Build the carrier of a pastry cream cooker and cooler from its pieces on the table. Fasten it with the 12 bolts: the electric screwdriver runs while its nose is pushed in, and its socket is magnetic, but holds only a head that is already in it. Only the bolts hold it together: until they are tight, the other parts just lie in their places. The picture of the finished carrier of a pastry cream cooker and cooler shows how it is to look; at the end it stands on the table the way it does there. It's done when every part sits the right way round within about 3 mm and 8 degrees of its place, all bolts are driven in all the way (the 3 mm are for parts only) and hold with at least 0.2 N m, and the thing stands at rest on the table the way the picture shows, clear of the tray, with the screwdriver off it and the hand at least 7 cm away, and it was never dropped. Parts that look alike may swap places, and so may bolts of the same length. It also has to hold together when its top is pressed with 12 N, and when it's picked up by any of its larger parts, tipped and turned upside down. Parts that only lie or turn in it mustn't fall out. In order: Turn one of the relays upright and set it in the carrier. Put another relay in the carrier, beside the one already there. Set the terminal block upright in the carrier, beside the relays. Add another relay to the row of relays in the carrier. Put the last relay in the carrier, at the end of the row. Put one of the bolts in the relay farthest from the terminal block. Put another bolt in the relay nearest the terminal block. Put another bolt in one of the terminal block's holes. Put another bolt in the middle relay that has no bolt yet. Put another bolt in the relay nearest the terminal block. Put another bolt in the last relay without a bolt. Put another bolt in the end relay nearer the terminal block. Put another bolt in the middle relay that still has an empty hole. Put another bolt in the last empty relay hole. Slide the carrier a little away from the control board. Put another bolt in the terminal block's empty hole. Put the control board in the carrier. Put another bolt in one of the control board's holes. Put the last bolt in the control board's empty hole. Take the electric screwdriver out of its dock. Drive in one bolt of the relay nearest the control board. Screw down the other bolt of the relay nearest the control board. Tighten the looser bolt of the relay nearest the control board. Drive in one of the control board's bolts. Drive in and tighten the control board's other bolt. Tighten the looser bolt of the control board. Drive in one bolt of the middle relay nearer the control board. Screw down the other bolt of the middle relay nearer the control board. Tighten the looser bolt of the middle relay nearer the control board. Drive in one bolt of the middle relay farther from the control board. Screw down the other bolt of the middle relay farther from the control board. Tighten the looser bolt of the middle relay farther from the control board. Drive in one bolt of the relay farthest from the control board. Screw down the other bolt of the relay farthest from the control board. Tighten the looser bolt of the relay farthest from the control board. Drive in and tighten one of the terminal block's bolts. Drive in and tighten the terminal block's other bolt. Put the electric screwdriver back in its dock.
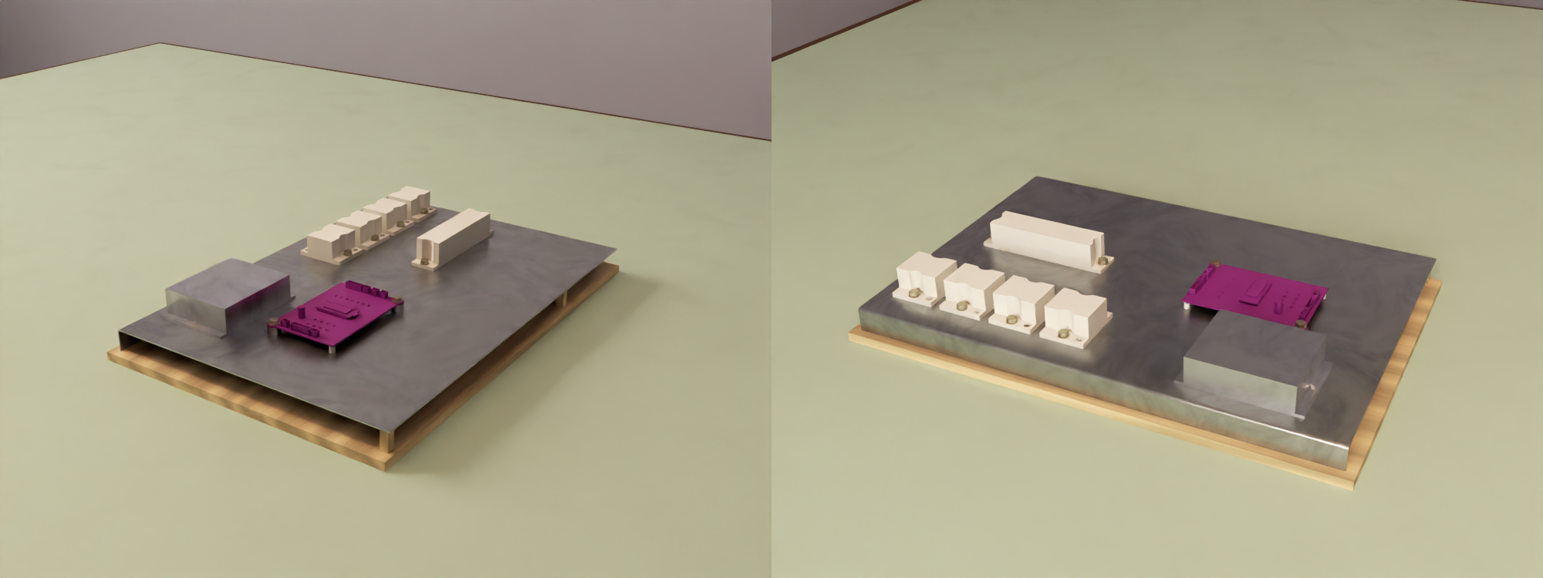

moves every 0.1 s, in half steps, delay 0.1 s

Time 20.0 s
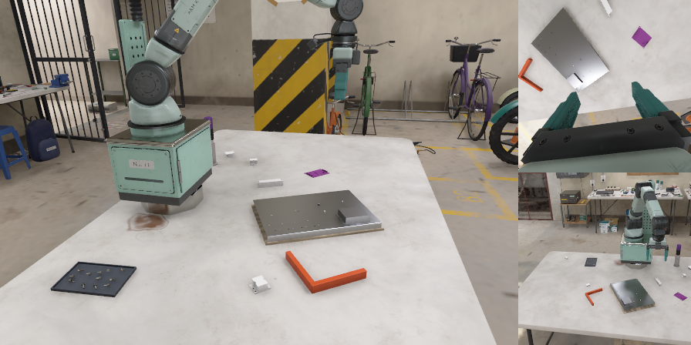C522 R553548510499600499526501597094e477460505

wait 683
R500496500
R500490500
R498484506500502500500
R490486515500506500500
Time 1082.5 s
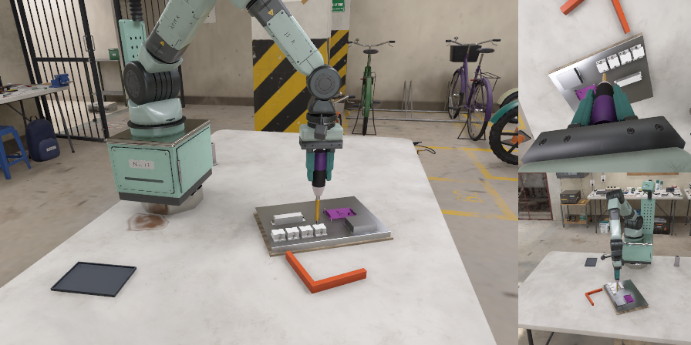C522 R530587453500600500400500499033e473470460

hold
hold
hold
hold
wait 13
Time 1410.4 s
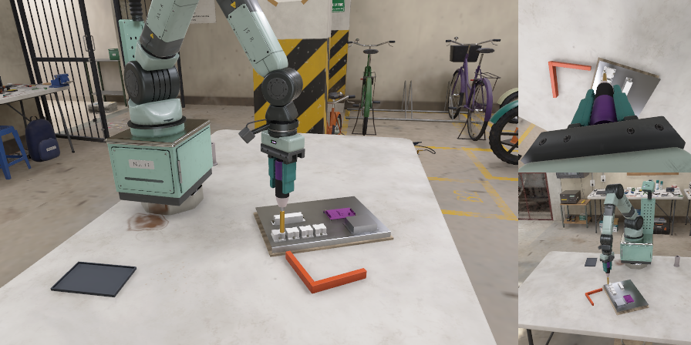C522 R506588439499600499439500579033e463463459

R498504495500510500500
R500504500500508500500
R500504500
R499504502
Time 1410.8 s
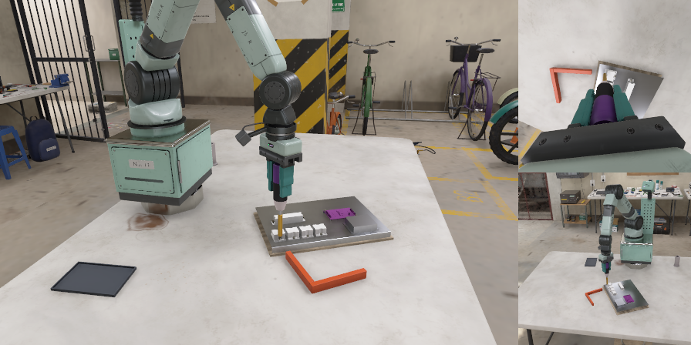C522 R505589438499600500444500583033e463464459

R499502504
R499502504
R500502500
R500502500
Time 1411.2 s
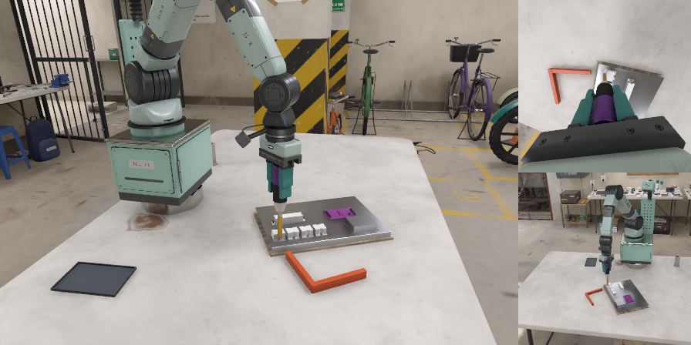C522 R505590438499600499444500583033e464464459

R500502500
R500502500
R500502500
R500502500
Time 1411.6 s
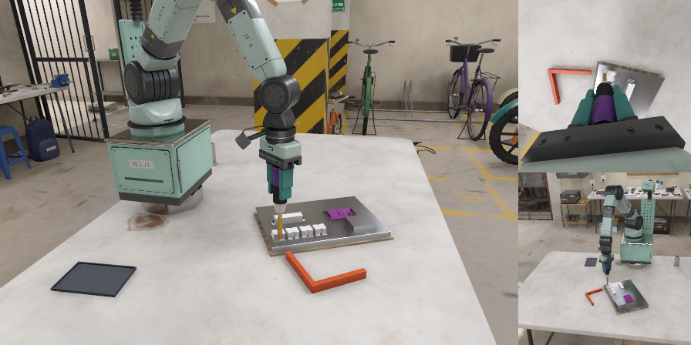C522 R505591438499600499444500583033e464465459

hold
hold
hold
hold
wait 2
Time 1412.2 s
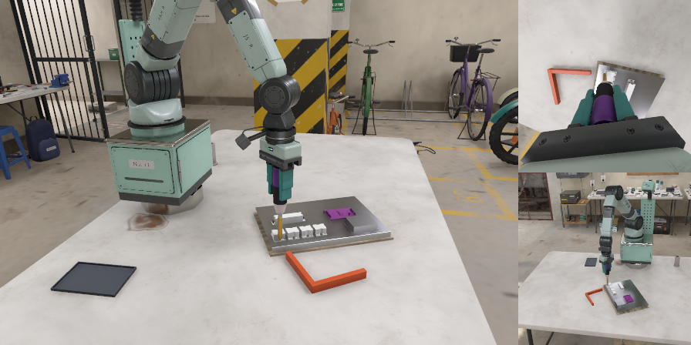C522 R505591438499600499444500583033e465465459

hold
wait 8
R500502500
R500506500
hold
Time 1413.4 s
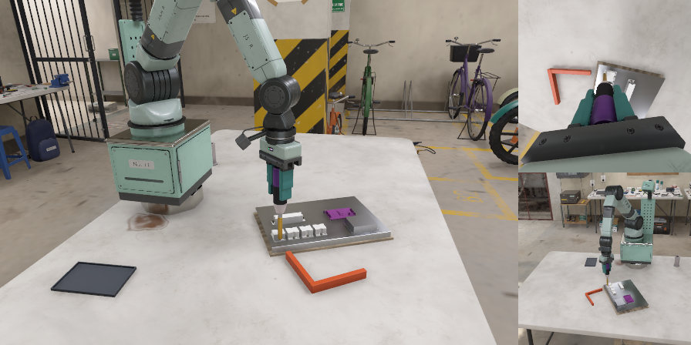C522 R505591438499600499444500583033e465465459

R500506500
R500508500
hold
hold
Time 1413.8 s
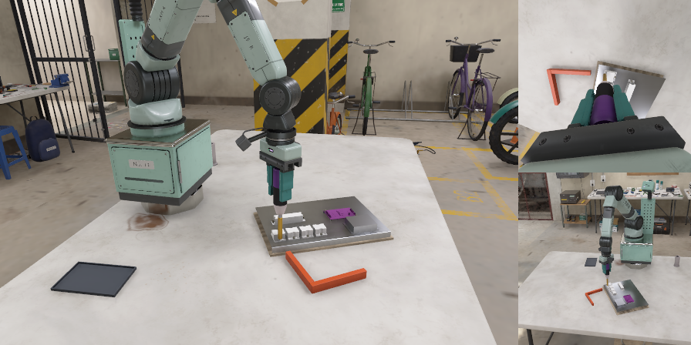C522 R505592438499600499444500583033e465465458

R499508502
hold
hold
R500506500
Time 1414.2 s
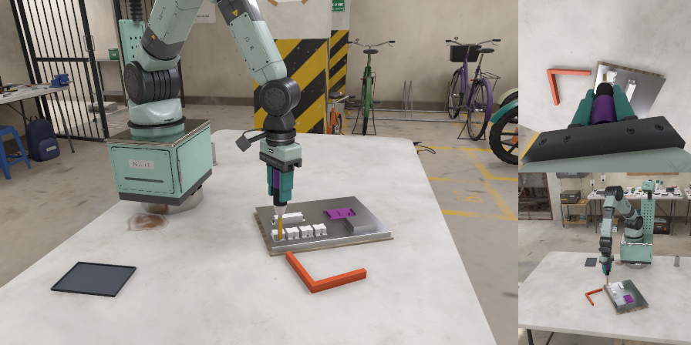C522 R505592438499600499445500583033e465465458

hold
hold
hold
hold
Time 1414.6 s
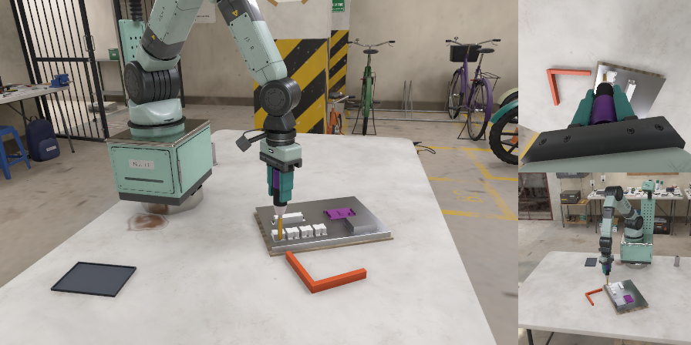C522 R505592438499600499445500583033e465465458

hold
hold
hold
hold
